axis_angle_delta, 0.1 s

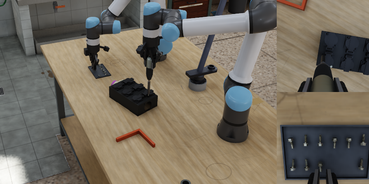R 487 -384 802, 2 1 -100, 0 100 1, 10. L 346 75 1029, 1 2 -100, 46 -89 -1, 34. Camera 1084 1538 1946, -35 -76 -55, -91 41 2

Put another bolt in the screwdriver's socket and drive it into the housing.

left position: 0.0 0.0 -0.4; gripper: 2.4
